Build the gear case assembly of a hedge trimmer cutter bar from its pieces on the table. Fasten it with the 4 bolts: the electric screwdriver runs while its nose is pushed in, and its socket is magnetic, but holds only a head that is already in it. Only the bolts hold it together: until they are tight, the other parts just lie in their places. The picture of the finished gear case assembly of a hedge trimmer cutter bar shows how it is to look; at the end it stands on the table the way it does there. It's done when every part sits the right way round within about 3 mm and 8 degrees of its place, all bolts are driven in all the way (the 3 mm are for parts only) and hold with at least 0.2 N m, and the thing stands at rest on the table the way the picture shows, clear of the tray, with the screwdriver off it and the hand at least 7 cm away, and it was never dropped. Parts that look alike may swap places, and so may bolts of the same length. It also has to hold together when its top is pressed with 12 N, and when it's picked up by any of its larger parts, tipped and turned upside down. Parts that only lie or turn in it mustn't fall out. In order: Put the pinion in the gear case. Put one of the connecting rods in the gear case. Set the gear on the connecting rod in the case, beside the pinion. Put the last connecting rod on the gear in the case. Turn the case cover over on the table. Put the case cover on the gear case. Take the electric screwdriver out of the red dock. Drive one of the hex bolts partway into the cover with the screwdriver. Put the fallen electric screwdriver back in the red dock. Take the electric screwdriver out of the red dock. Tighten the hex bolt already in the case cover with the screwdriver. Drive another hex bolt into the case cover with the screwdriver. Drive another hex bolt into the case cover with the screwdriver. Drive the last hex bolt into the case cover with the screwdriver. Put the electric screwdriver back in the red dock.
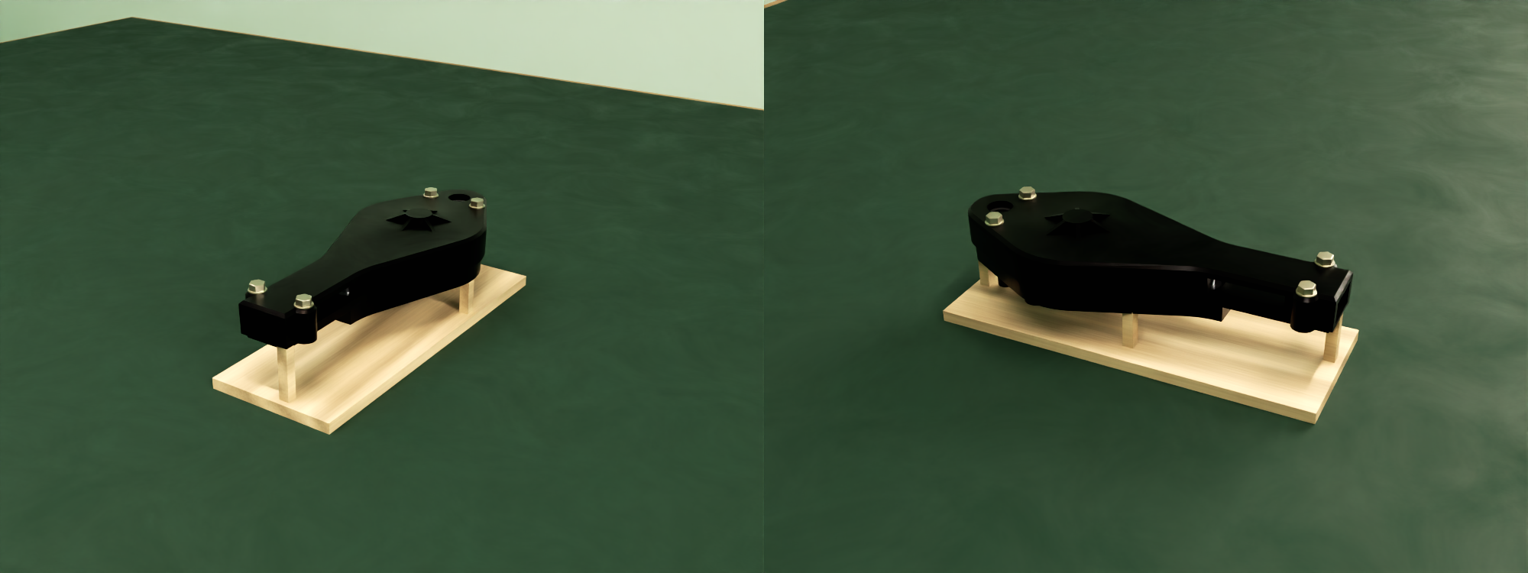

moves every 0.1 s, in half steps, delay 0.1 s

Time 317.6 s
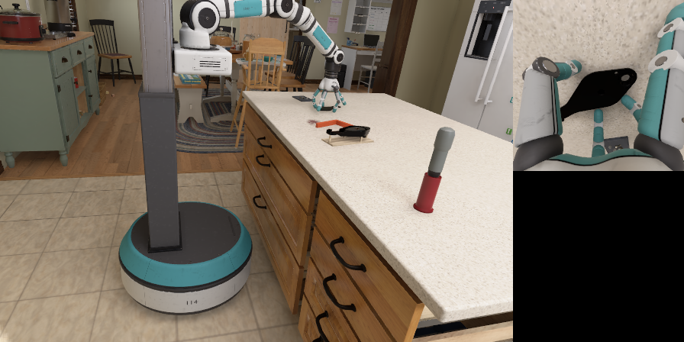C524 R595602685498600503431496573089t500443647i612464630m529540646r470541647l388464629e522489634

R500456498t500504500
R498458498t500507499
R498474498t500507499
R498488498
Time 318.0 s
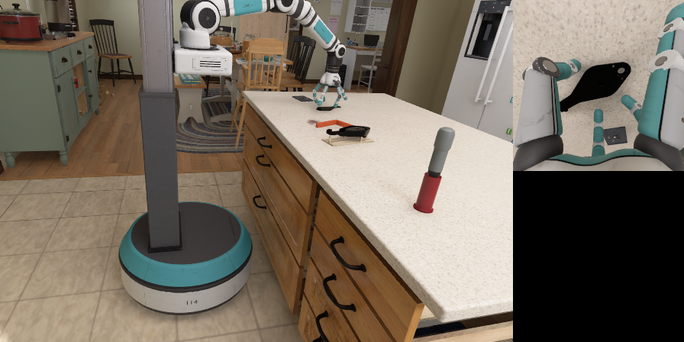C524 R595594685497600504431495573086t500448647i612464630m529540646r470541647l388464629e521483633

hold
Rt500501500
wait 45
R500498498t500501500i501500499m499500501r501499500
R504506498t500504499i500500499m498498500r502497499l501500501
R506518496500498502500t500508498i498501502m496495499r504494499l504501504
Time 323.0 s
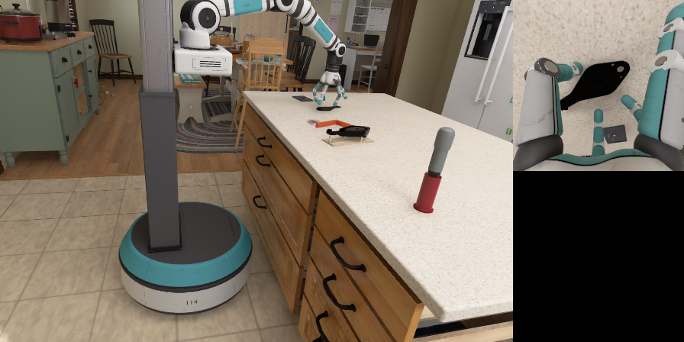C524 R595594685497600504431495573084t500450647i612464630m529540647r471541647l388464629e521484634

R506530496t500501500i503499497m500499500r500499500l499500500
R504534496500498500500t500498500i503499497m501501500
R500526498t500496501
R500514500i503499497r499502500
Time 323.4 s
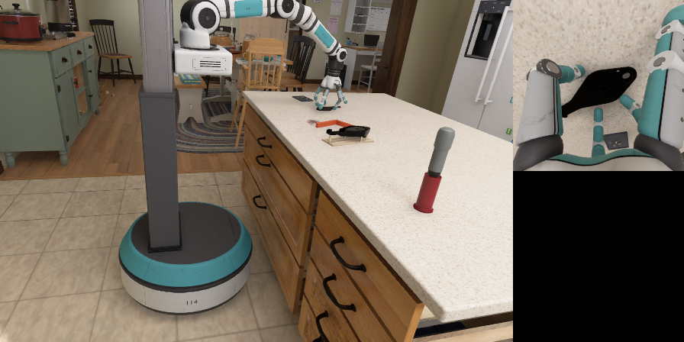C524 R597601684496600504430495572079t500452646i611464631m528539646r472538647l388464630e523491634

Rl498499498
hold
Rm499501501
Ri502499498l500500499
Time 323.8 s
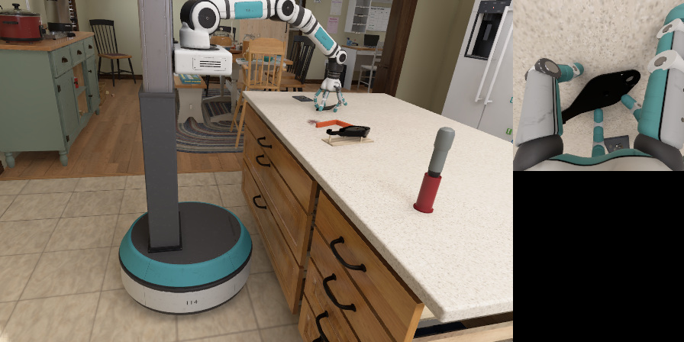C524 R597602685496600504430495571082t500451647i612464630m529539646r471540646l387463629e523492634

hold
hold
Ri500500499
Rl500500501
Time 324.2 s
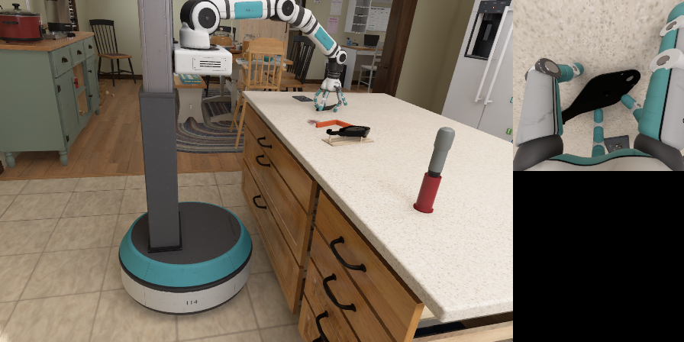C524 R597602685496600504430495571082t500451647i613463629m529539647r471540646l388464629e523492634

hold
Ri501500500l500500501
R498504496i500500501
R496506496i500500501m498502500
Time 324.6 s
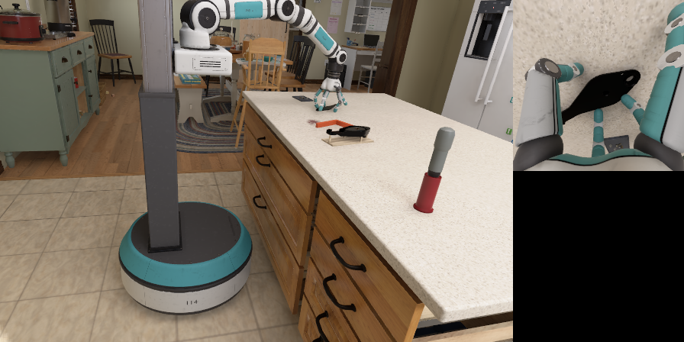C524 R597602685496600504430494571082t500451647i613463628m529539647r471540646l387464629e523492634

R494508496t500503500m497498500
Rt500507500m495495500
Rt500510500m494492500
Rt500512500m493491500
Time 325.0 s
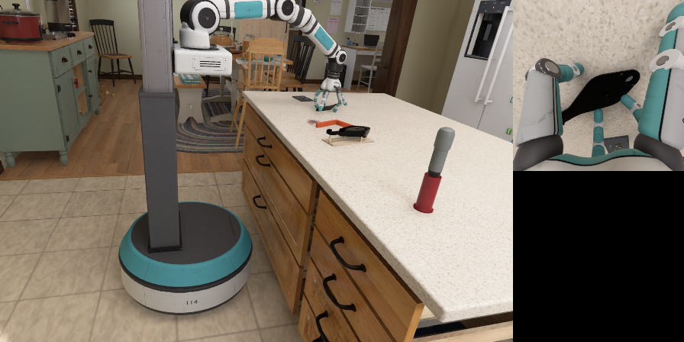C524 R597602685496600504430495571080t500454647i612464630m528539647r471540646l388464630e523492634

Rt500512500m493490500
Rt500512500m492490500
Rt500511500m492490500
Rt500499499m491489499
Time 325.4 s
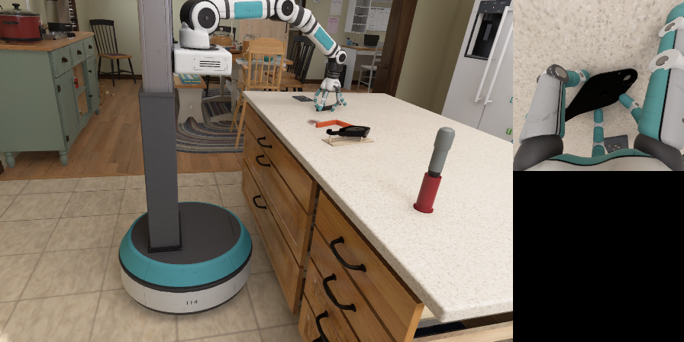C524 R596602685495600504430494571070t500466648i612464630m527537648r471540646l388464630e523492634

Rm491487499
Rm491487498
Rm490487498
Rt500504499m496495498r501498500
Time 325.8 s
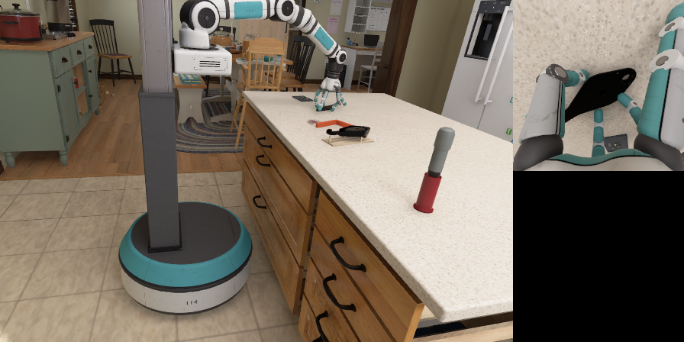C524 R596602685494600504430493571070t500463647i612464630m525534648r471540646l388464630e523492634

Rt500510497i498500501m493491496r504494499l501500501
Rt500516494i495501504m490487494r508490497l504501504
Rt500516494i493502506m488484494r508489497l507502506
Ri494502505l507502506
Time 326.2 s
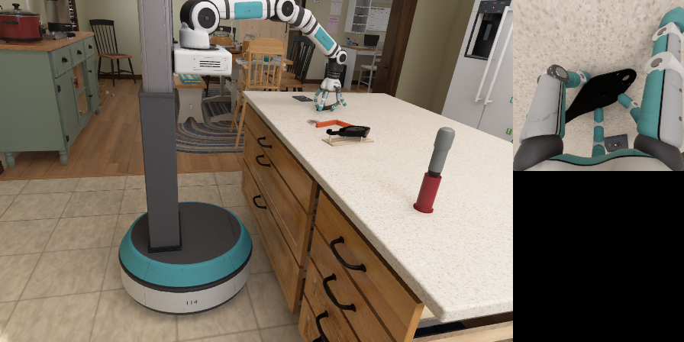C524 R596602685495600505430493571064t500470645i605465636m526534647r473538646l391465633e523492634

R500506496i496502503l506502505
R498504498i497501502l506502504
R496498500
R494494502496500494500t500504498l503501502
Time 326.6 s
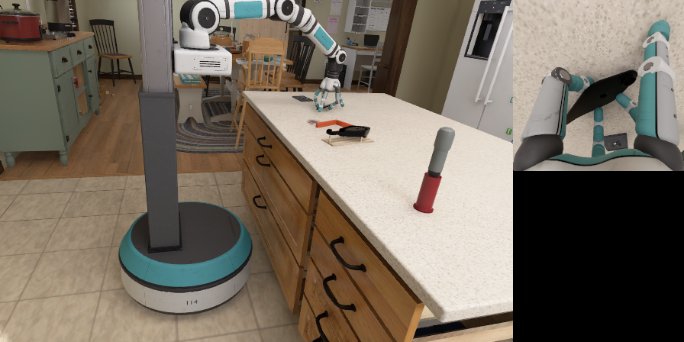C524 R595601686495600505430493571051t500477642i598468641m520528645r475535645l399467639e522491634

R492492504496500494500t500506498m493490497r507491497l505502503
R488488507496500494500i502499498m496493499r507491498l506502504
R488486507496500494500m495493498l505502503
R486486507496500494500m497496499r503497499l504501502
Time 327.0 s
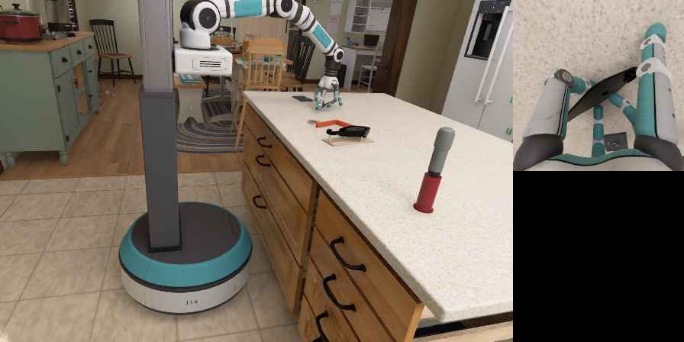C524 R594600687498600502430497572034t500482640i596469643m514520643r481527643l404469642e521488636

R488486507t500504500m496494499r503497500
R488486507498500496500m497495499r502497500l503501501
R488488509t500504499i505499497r502496499l503501501
R487490511t500505499m497496499r503496499l503501501
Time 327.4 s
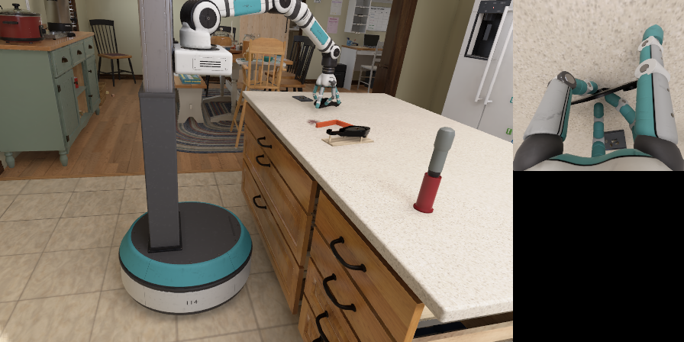C524 R591597689501600500431501572025t500485641i595469643m510514642r483523643l408470644e519484637

R490492507t500505499l503501501
Rm498497499
Rt500504499m498496499r502497500
Rt500504499m498495499
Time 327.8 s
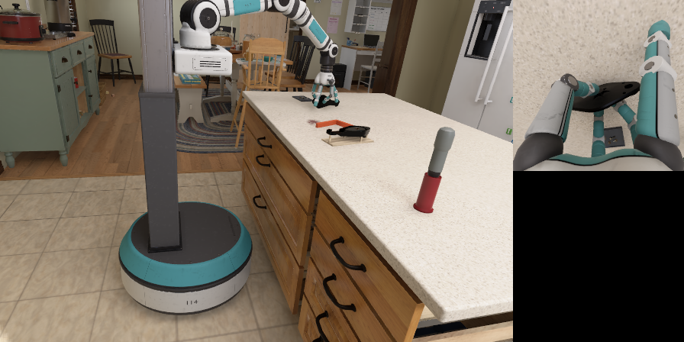C524 R590597691501600500430501572019t500488641i599468640m508514642r485520642l411471645e518484638

hold
Rt500504499m498494498r502498500
R496498500t500510494i501500499m494489494r505493496l498499499
R494498502t500519486m490483487r510486491
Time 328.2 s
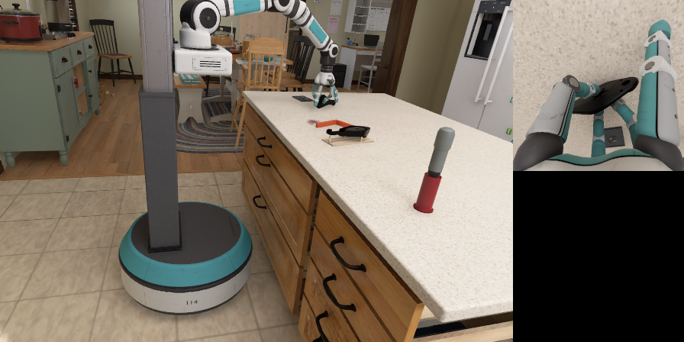C524 R590596691501600500431500572014t500491641i599468640m507512642r488517642l411471645e518484638

R490500507t500514490m492487491r506491494l499500500
R488502509t500507496i501500499m497491495r501496499l502501501
R486506509t500503499i502499499m499495498r500498500l501501501
R488510509t500499501i502499499m500499500r500499500l501500500
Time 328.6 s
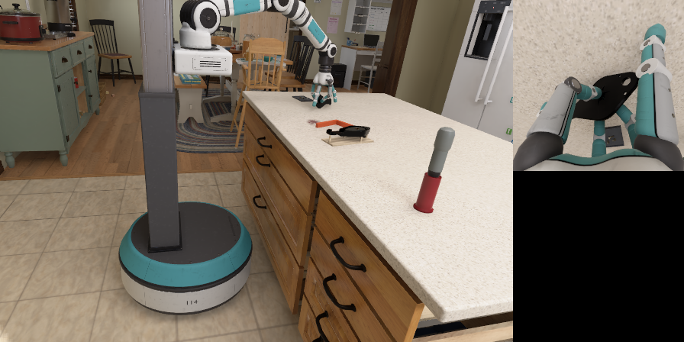C524 R588597693501600500431501572008t500495638i596469643m505511642r491516641l411471645e517484639

R490514507m500500499r499500499l499499499
R490514505t500498500m500500499
R490512503t500501500m499498499r500498499
R490510503t500502499m500498499
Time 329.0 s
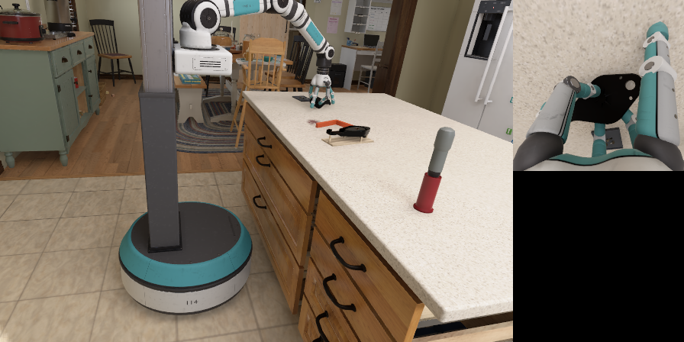C524 R586600694501600500430501572012t500491640i598468641m505512642r491517641l410470644e517485640

R492510504t500498500i501500499m503501500r498501501l498500499
R490512507t500490501i504499497m508507501r493507502l493498497
R488514507t500492501i505498497m506505501r494505502
R488512507t500486504i507498495m508508502r491508503l491497495
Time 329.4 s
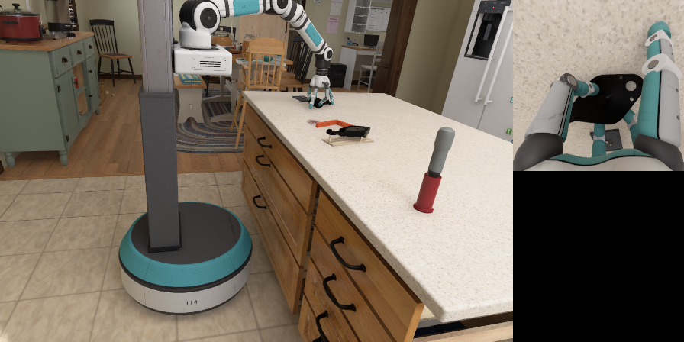C524 R585602696501600500431501572026t500484641i601467639m511518643r486521642l405469642e516486641

R488508505t500487504i506498495m507507502r495506502l491497494
R490508505t500481506i505498496m510510503r493508503l488496492
R492508502t500481505m510510502r495507502l490497493
R492506502t500477505m510511501r493509502l491498493
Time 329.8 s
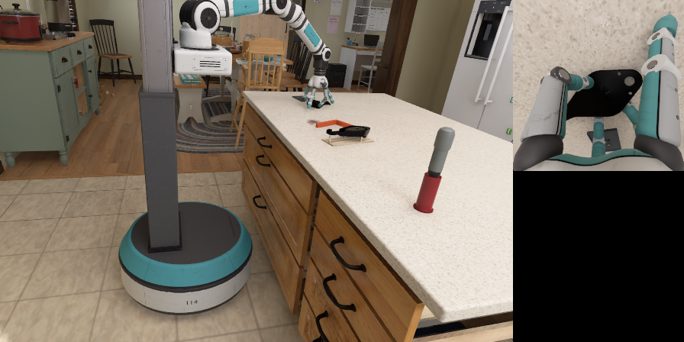C524 R583602698501600499430501572049t500472643i606466636m521528646r479529645l392465634e515486642

R494506500t500477504i504499496m508509500r494508501l495499496
R496506500t500473504i504499496m507509500r492510501
R496502498t500474503m505507499r495506500l496499496
R494492500t500484500i506498495m501503500r495506500l498499498
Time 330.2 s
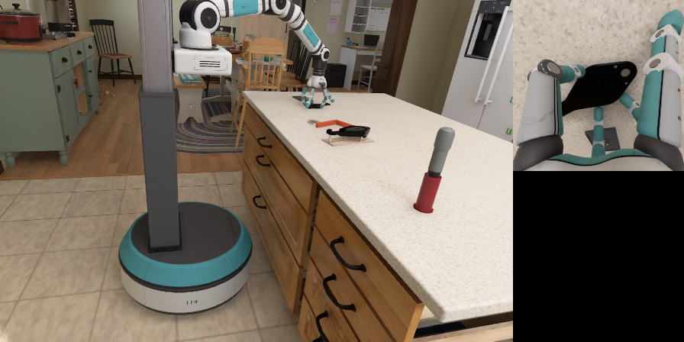C524 R583603698501600500431501572083t500446647i607465634m529537646r472538646l388464630e515487643

R496478500t500500499m503506500r493510500
R500466498t500506499m501503500r495508500
R502464496t500508500m500502500r497504500
R504472494i503499497m499500500r500500501
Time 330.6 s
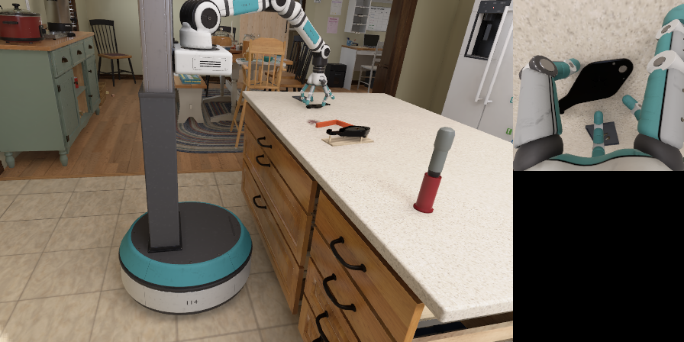C524 R583597699501600500430501572092t500447646i611464631m531542646r467546646l387463629e514482642

R504478492r501498500
R504482492r502497500
R502486494
Rr502497500
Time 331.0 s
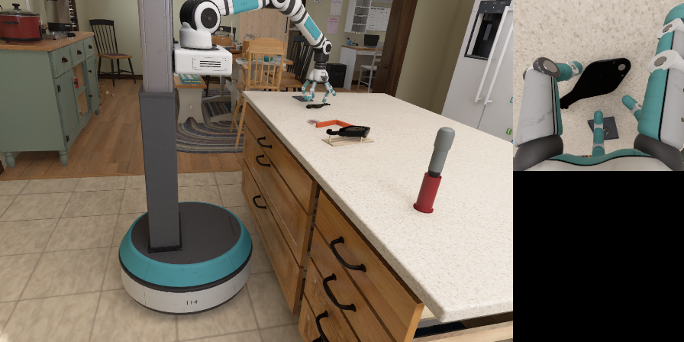C524 R583594698501600500430500572089t500449647i611464631m530542646r468544647l387463629e514480641

R500496498
Rr502498500
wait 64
Rt500499501m501501501r499501501
Rt500490503m506508503r494508503
Rt500478503m513518503r486519503
